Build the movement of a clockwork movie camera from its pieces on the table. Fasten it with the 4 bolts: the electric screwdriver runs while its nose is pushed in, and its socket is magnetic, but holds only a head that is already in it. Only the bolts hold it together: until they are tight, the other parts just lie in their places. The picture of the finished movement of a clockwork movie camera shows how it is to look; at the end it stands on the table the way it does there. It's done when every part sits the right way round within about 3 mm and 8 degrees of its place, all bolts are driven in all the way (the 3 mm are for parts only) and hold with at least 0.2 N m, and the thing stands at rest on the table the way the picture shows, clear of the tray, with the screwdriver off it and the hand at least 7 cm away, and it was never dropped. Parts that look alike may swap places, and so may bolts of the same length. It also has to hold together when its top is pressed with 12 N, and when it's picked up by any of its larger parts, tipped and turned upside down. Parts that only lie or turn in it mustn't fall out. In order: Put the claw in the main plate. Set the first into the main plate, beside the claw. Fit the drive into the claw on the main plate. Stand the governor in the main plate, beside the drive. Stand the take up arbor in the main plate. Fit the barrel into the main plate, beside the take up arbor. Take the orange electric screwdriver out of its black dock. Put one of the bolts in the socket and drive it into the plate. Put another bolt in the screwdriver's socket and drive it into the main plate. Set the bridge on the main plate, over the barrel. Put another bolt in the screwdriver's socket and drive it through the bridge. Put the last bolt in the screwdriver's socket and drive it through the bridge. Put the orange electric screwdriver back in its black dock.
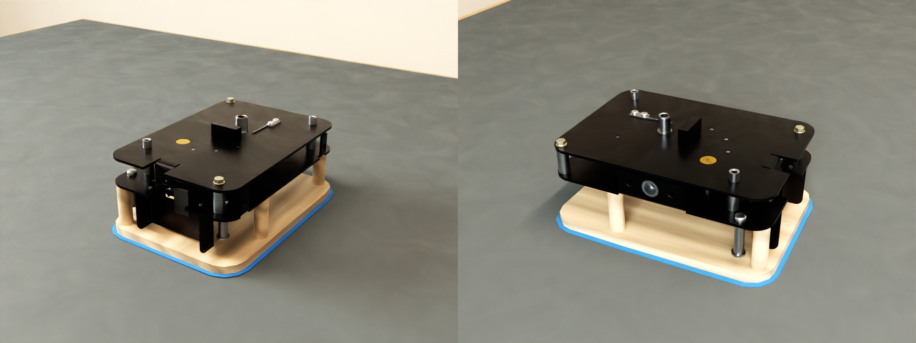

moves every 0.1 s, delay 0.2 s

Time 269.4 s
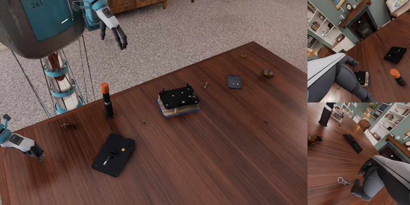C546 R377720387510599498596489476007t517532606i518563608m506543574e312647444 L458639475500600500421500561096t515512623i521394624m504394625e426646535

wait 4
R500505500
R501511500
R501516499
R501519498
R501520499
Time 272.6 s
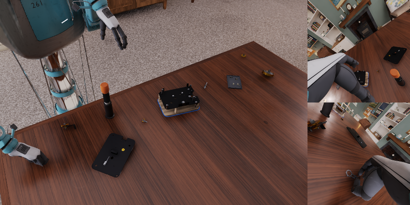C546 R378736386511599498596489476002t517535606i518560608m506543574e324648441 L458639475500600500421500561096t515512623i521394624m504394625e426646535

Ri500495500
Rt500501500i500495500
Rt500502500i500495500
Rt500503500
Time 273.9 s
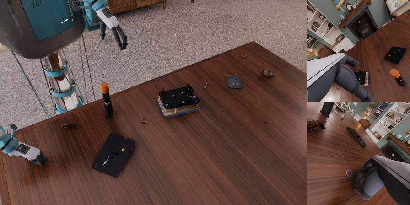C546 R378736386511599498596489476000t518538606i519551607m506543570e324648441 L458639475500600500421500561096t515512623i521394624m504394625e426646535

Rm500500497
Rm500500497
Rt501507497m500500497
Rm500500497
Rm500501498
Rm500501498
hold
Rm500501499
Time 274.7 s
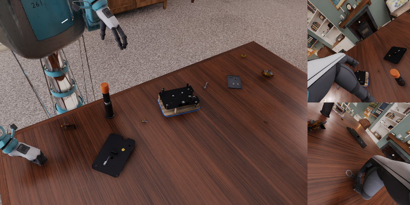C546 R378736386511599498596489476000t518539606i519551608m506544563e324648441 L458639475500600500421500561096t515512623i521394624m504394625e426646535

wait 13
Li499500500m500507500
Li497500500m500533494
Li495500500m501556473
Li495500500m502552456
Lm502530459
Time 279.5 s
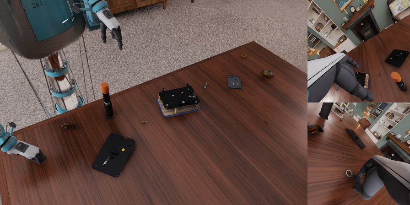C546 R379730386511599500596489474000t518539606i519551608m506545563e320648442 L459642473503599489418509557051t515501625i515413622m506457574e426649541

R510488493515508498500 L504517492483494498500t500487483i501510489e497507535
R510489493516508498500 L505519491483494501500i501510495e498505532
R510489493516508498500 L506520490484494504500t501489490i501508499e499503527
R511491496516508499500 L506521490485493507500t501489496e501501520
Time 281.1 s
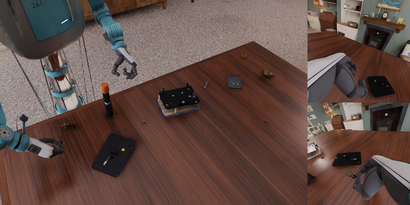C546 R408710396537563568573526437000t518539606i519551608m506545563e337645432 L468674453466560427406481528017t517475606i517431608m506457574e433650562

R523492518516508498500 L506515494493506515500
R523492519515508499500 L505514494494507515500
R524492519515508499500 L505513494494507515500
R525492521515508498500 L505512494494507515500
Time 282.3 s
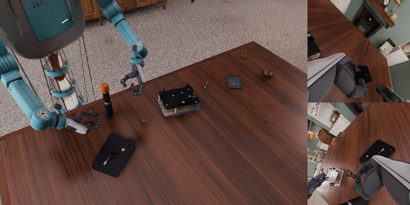C546 R444697426566508574554564445000t518539606i519551608m506545563e350650449 L472685447434523429429452551016t517475607i517431608m506457574e448643552

R530493532513507499500
R527494529511506498500
R522495524509505499500e510499512
R515498516506504500500
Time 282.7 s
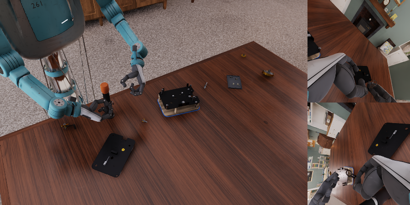C546 R457693439573493567550573453000t518539606i519551608m506545563e354651455 L472685447434523429429452551016t517475607i517431608m506457574e448643553

R508499510504502500500e503499502
R504500505
R501500501
hold
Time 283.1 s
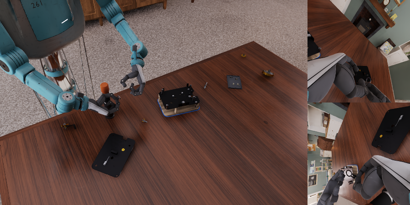C546 R462692444576488564549576456000t518539606i519551608m506545563e355651456 L472685447434523429429452551016t517475607i517431608m506457574e448642552

hold
hold
hold
hold
hold
hold
hold
hold
hold
Rt501507496
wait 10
L499500499
L496502496499499500500
L492503492499498499500
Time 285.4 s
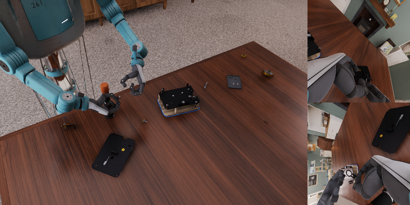C546 R462692444576488564549576456000t518539606i519551608m506545563e355651456 L472685447434523429429452551016t517475607i517431608m506457574e447642552

Ri501495498 L488504489499497498500
L488504489498497498500
L490504490498497499500
Rt501508496i501494497 L493503492
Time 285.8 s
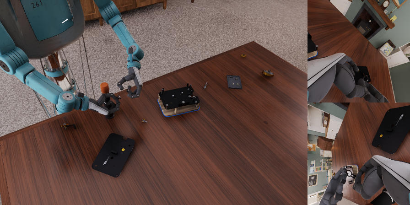C546 R462692444576488564549576456000t518539606i519551608m506545563e355651456 L468686443437523426426454549016t517475607i517431608m506457574e444644551

L493503493
L494502494
L495502494
L496501495
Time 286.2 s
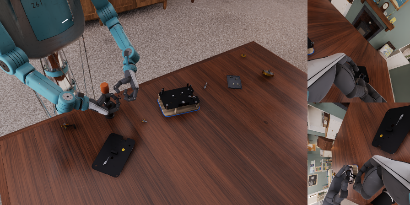C546 R462692444576488564549576456000t518539606i519551608m506545563e355651456 L465687439438522425425455548016t517475607i517431608m506457574e442645548

hold
hold
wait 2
Le492503496
hold
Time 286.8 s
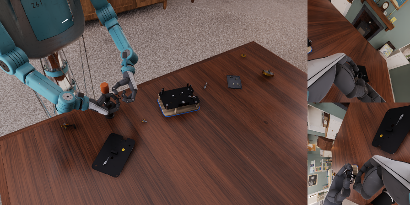C546 R462692444576488564549576456000t518540606i519551608m506545563e355651456 L464688438438522425425455548016t517475607i517431608m506457574e441645547

hold
hold
hold
hold
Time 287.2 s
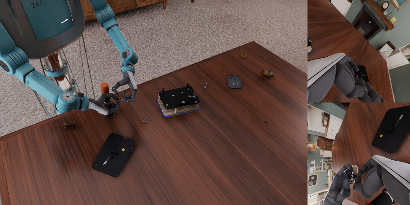C546 R462692444576488564549576456000t518540606i519551608m506545563e355651456 L464688438438522425425455548016t517475607i517431608m506457574e439645546

hold
hold
Ri501493496
hold
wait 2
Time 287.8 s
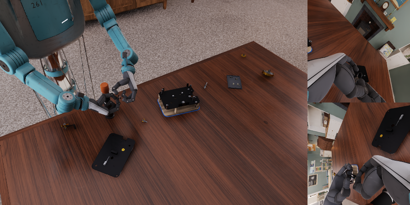C546 R462692444576488564549576456000t517539606i519551608m506545563e355651456 L464688438438522425425455548016t517475607i517431608m506457574e439645546

hold
hold
L500500500499500499500
hold
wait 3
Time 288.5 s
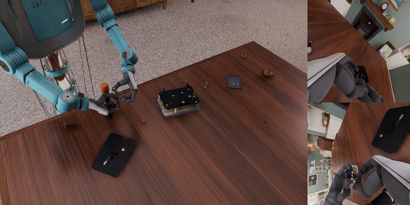C546 R462692444576488564549576456000t517539606i519551608m506545563e355651456 L464688438438522424425456549016t517475607i517431608m506457574e439646546

hold
hold
Rt502507496
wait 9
Lt500499500
Lt500495500i500505500
hold
hold
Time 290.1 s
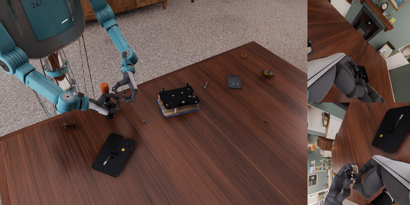C546 R462692444576488564549576456000t518539606i519551608m506545563e355651456 L464688438438522424425456549016t517475607i517431608m506457574e439646546

Li501505500
Li501505500
Lt500498499
Lt500497500i500505500
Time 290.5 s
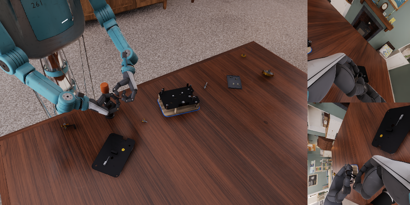C546 R462692444576488564549576456000t518539606i519551608m506545563e355651456 L464688438438522424425456549008t517470607i518437608m506457574e439646546

Lt500501500i500501500
Lt500499499i500503498m500500499
Rt501507496 Lt500497498i501505497m500500497
Lt501495498i501505497
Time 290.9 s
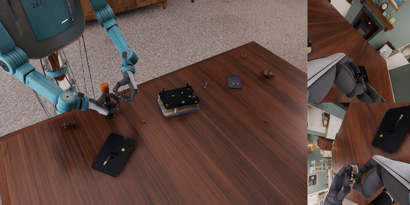C546 R462692444576488564549576456000t518539606i519551608m506545563e355651456 L464688438438522424425456549006t517469607i518440609m506457574e439646546

Lm500500497
Lt500495498i501507497m500500497
Lm500500497
L500500500m500500497
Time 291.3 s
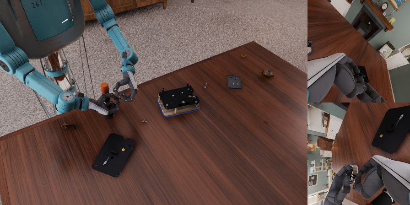C546 R462692444576488564549576456000t518539606i519551608m506545563e355651456 L464688438438522425425456549006t518469606i518439608m506456571e439646546

Lm500500497
Lm500500497
Li501508496m500500497
Lm500500497
Rt501504498i501496498 Lm500499498
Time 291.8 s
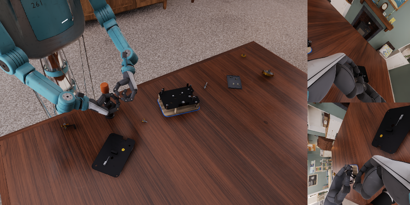C546 R462692444576488564549576456000t518539606i519551608m506545563e355651456 L464688438438522424425456549005t518468607i518439609m506456565e439646546

Rt501500500i500499500
Rt500499500i500501500 Lm500499499
Rt500498500i500502500
Rt500498500i500503500
Rt500497500i499503500
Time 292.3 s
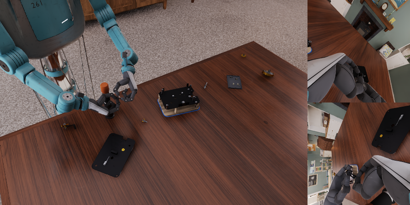C546 R462692444576488564549576456000t518538606i519552609m506545563e355651456 L464688438438522425425456549006t518468607i518439609m506455563e439646546

Rt500491500i498512500m500499504
Rt500493500i498512499m500498507
Rt500497500i499511499m500499508
Ri500502499m500499507 Lt500496498i502507496
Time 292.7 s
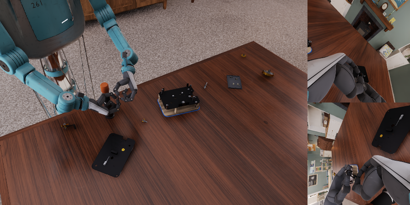C546 R462692444576488564549576456004t518533606i518559608m506544564e355651456 L464688438438522425425456549006t518468607i518440609m506455563e439646546

Ri500498500m500500505 Lt499498499i501505497m500500501
Lm500500502
Lm500501503
hold
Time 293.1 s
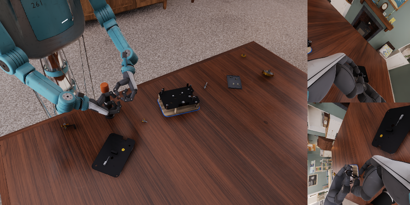C546 R462692444576488564549576456007t518531606i518564607m506543573e355651456 L464688438438522424425456549006t518469607i518440608m506455563e439646546

Lm500500502
Rm500500501
Lm500500501
hold
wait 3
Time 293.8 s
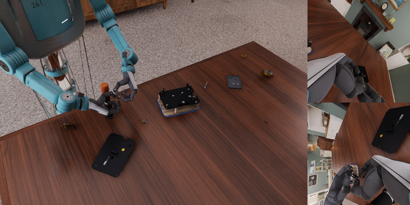C546 R462692444576488564549576456006t518532606i518563608m507543574e355651456 L464688438438522424425456549005t517469607i518440608m506456567e439646546

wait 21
R499500499 L501500501
R495501495 L503501504501501498500
R489502491499500500500 L506501507502504494500
R487503489497497501500 L509502511503506490500
R490503489495494502500 L512502515504508488500
R499502495492490503500 L513503517505509487500
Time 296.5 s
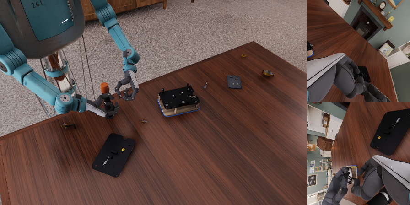C546 R458693441575490566549575456006t518532606i518563608m507543574e353651455 L466688441437529428424461551005t517469607i518440608m506456567e441645548

R507501502489488505500 L514503517505510486500
R510501505488487505500 L514503518505510486500
R510500505488487505500 L514502518505510486500
R510500505487488504500 L514503518505510486500
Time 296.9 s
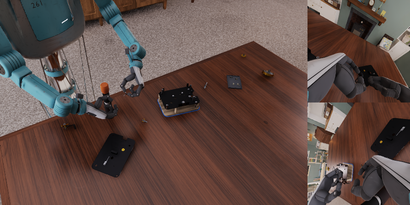C546 R459695441563505578552571453006t518532606i518563608m507543574e357648448 L472690449436548440425473560005t517469607i518440608m506456567e447643552

R510500505486488504500 L514504517505509486500
R510501505486488504500 L513504517505509485500
R511501506486489503500 L513504517505510485500
R511500507486489503500 L513504517505510486500
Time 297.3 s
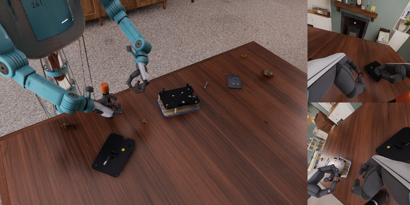C546 R463696444547524585557565450006t518532606i518563608m507543574e363644443 L478693457441565453429484568005t517469607i518440608m506456567e452640556

R510500507485490502500 L513504517505509486500
R510500506485490502500 L512504518505509486500
R510501506485490501500 L511504518505510486500
R509501506485491501500 L513504517505510486500
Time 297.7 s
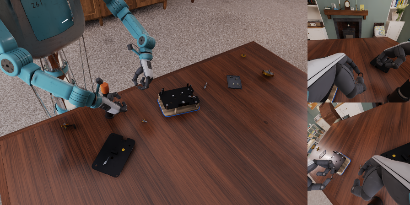C546 R467697447533544583563555446006t518532606i518563608m507543574e369641442 L484695466451580467437493577005t517469607i518440608m506456567e455638560

R509500507484491501500 L513505517505509486500
R510500507484491500500 L513505517505509486500
R510501507484491500500 L513504518505510486500
R509501507484491499500 L513504517505510486500
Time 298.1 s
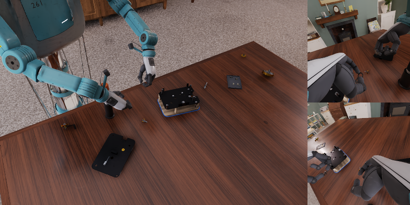C546 R470698449521563574571543444006t518532606i518563608m507543574e374638442 L490697474465591479448499585005t517469607i518440608m506456567e458636564

R509501508484492499500 L512505517505509486500
R509501508484492499500e507495500 L511504516505509486500
R508501507484492498500 L511505518505509486500
R507502507484492498500e506494497 L511505517505509486500
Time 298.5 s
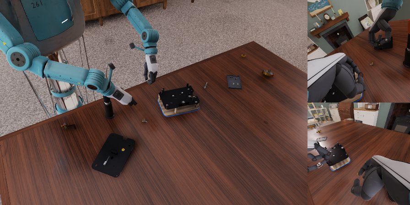C546 R474699452513580559578528445006t518532606i518563608m507543574e378636443 L496700481483598490461503592005t517469607i518440608m506456567e460634568

R508501508484492498500 L510504516504509487500
R507501508484492497500e508493499 L508504512503507490500
R507501509484492497500 L506503508502504494500t500497498
R507501507484492497500e509493501 L503502504501502497500
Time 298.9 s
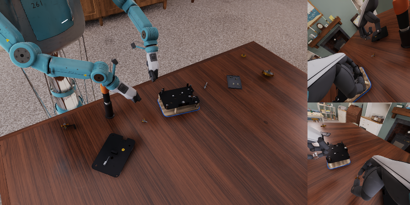C546 R477700454510591540586512450006t518532606i518563608m507543574e381633443 L501702488501600497473503596005t517469607i518440608m506456567e461633572

R508501507485492497500
R507502507485492497500e509493504
R507502508484492497500
R507501507485492496500e509494506
